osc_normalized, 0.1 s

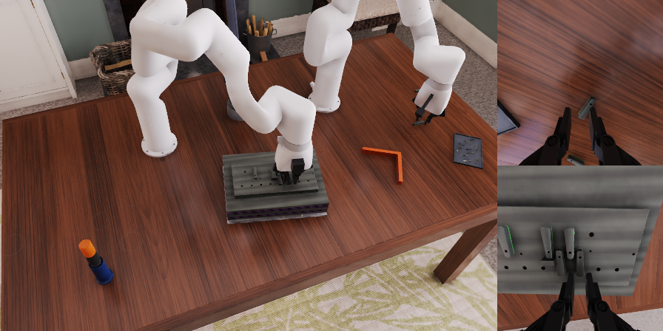R 444 5 886, 0 -1 -100, 24 97 -1, 16. L 304 612 809, 0 0 -100, -89 -46 0, 26. Camera 1114 -387 1861, -60 23 -77, 35 94 1

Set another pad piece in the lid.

[0.000, 0.000, 0.000, 0.000, 0.000, 0.000, 0.64, -0.011, 0.020, -0.010, -0.001, -0.001, -0.164, 0.42]
